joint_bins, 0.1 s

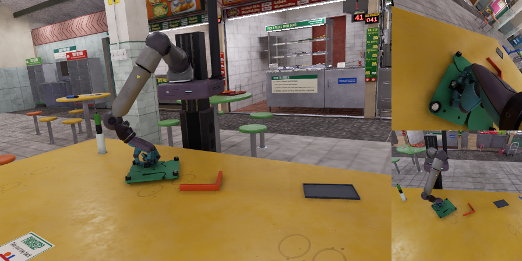R joints -15 78 -33 83 -109 -74 11, 476 28 13, 0 0 -100, -44 90 0, 10, tips 17 28 106, 18 63 108, 7 43 71, -10 41 62, -22 39 56. Torso joints 772. Base. Camera 1481 742 421, -88 -42 -22, -41 91 -8

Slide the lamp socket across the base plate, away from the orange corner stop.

131 130 127 123 126 125 129 22 128 128 128 128 128 128 128 128 128 128 128 128 128 128 128 128 128 128 128
